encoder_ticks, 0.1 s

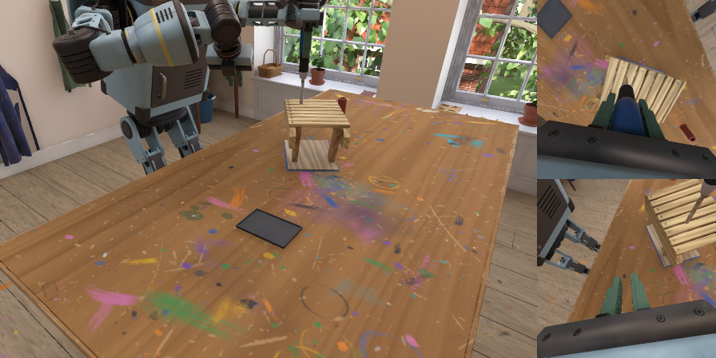R joints 97 43 -70 96 -61 88 115, 447 -130 319, -31 54 -78, 87 50 1, 15. L joints 108 18 -66 79 86 -112 -78, 530 95 375, 0 -3 -100, -66 75 -2, 36. Torso joints 471. Base. Camera 1076 -859 563, -50 71 -50, 81 58 2
3157,2535,1250,3143,1354,3049,3354,15,3274,2255,1297,2951,3027,768,1158,36,471,0,0,2048

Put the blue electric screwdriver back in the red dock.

3155,2536,1249,3143,1353,3048,3353,15,3331,2363,1221,3016,3112,810,1201,0,471,0,0,2048
